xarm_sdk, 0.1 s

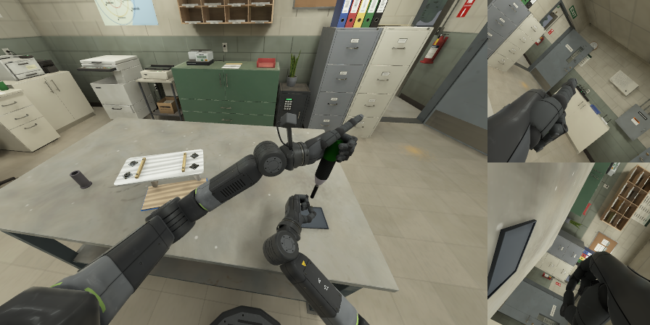R 462 -182 882, 42 -89 -20, 91 42 0, 0, tips 18 41 106, 19 53 107, 7 44 69, -10 41 62, -21 40 56. L 436 -229 1148, -38 -93 -1, -92 38 -11, 0, tips 65 -95 80, 22 -33 66, 5 -36 72, -11 -33 71, -28 -43 75. Base. Head 7 38. Camera 105 10 1375, 75 10 -65, 13 -99 -1
right.set_servo_cartesian([461.7, -182.4, 882.3, 179.0, 78.3, 114.1])
right.set_gripper_position(0)
right.move_thumb(17.6, 40.6, 106.2)
right.move_index(19.0, 53.3, 107.2)
right.move_middle(6.5, 43.6, 68.6)
right.move_ring(-9.7, 41.0, 61.7)
right.move_little(-21.3, 40.2, 55.6)
left.set_servo_cartesian([436.3, -229.0, 1148.5, -94.9, -83.9, 162.6])
left.set_gripper_position(0)
left.move_thumb(64.8, -95.3, 79.7)
left.move_index(22.1, -33.5, 65.7)
left.move_middle(5.4, -35.8, 72.2)
left.move_ring(-10.8, -32.8, 71.3)
left.move_little(-28.5, -42.7, 75.4)
base.move(0.0, 0.0, 0.0)
head.move(7.4, 37.7)

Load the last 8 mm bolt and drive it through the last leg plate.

right.set_servo_cartesian([461.8, -182.5, 882.3, 179.1, 78.4, 114.2])
right.move_thumb(17.7, 42.2, 105.0)
right.move_index(19.0, 52.2, 106.6)
right.move_middle(6.4, 43.8, 67.9)
right.move_ring(-9.7, 41.0, 61.8)
right.move_little(-20.7, 40.3, 54.8)
left.set_servo_cartesian([433.5, -236.8, 1127.8, -99.7, -83.8, 167.4])
left.set_gripper_position(5)
left.move_thumb(64.0, -95.7, 79.8)
left.move_index(22.1, -35.2, 62.2)
left.move_middle(5.4, -37.4, 66.8)
left.move_ring(-11.0, -34.6, 67.4)
left.move_little(-28.5, -42.4, 73.7)
